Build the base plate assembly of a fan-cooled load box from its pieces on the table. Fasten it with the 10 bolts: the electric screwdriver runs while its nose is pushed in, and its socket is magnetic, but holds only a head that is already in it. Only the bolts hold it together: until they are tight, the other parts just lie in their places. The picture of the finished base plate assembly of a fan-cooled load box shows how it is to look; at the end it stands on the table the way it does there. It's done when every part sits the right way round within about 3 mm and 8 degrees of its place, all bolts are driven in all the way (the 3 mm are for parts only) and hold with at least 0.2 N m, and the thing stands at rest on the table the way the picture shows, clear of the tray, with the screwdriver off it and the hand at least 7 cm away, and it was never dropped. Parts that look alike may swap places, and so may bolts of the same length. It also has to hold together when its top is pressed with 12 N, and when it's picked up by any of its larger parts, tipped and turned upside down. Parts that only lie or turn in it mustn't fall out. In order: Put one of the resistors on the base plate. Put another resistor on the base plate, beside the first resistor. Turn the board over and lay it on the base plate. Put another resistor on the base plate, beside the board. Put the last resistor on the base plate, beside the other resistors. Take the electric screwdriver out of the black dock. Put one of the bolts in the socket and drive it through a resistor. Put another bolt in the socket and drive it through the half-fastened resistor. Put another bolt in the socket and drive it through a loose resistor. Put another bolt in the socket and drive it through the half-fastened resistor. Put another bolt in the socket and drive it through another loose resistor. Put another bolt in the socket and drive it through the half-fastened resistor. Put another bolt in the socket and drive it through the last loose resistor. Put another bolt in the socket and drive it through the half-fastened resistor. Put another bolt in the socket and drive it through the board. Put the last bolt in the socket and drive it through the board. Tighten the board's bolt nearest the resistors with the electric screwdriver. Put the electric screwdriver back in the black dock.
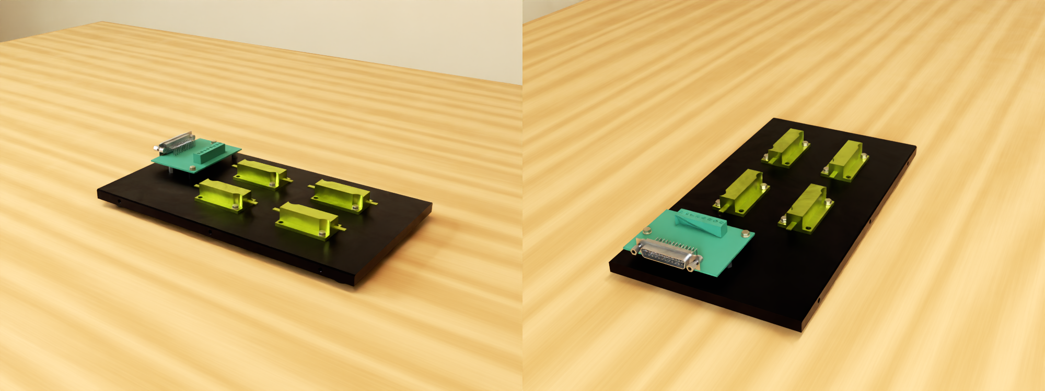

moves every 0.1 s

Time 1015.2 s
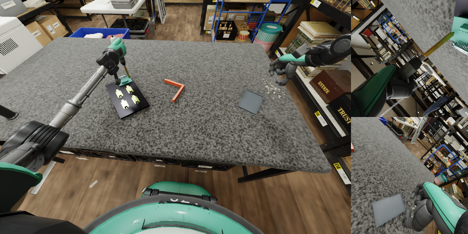C557 R603587350500600500493500600017t517525607i517569608m507544574r490540566l478539560e623549244 L417579407430505571429490430000t534436603i520460566m505461566r490465561l478467558e410576276

Ll500493490
hold
hold
Le506505498
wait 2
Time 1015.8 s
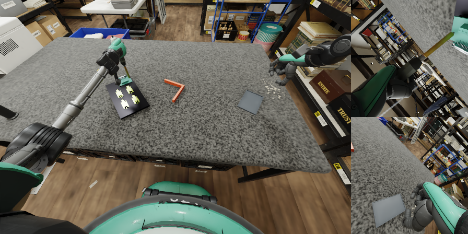C557 R603587350500600500493500600017t517525607i517569608m507544574r490540566l478539560e623549244 L417579407430505571429490430000t534436603i520460566m505461566r490465561l478467558e412577276

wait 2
L499500500
Lm500492493
L498501501
L498503501
L498504501
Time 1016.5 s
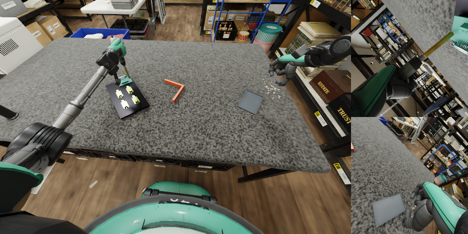C557 R603587350500600500493500600017t517525607i517569608m507544574r490540566l478539560e622549244 L417580408430505571429490430000t534436603i520460565m505461566r490465561l478467558e412577276

L499505500
hold
L499504500
hold
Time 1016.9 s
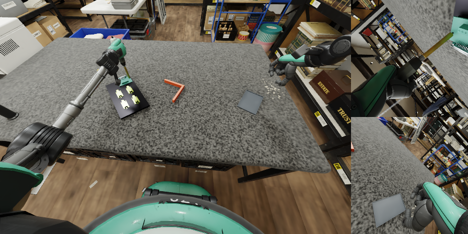C556 R603582353500600500493500600017t517525607i517569608m507544574r490540566l478539560e623544247 L417576412430506571429490431000t534436603i520460566m505461566r490465561l478467558e412573280

Ll500494490
hold
hold
hold
